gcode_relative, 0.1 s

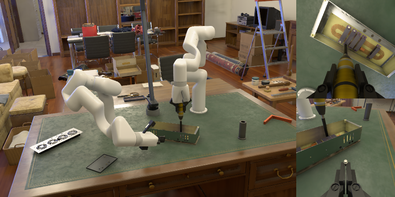R 507 -85 72, -27 91 -31, 96 28 0, 2. L 377 80 181, 0 1 -100, -7 -100 -1, 32. Camera 1867 -446 856, -91 20 -36, 23 97 -5

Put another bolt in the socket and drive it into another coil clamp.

T1 G91 G1 X0.0 Y0.0 Z0.0 A0.0 B0.0 C0.0 S0.4
T2 G91 G1 X-0.2 Y0.3 Z-1.3 A0.0 B0.0 C0.0 S0.0
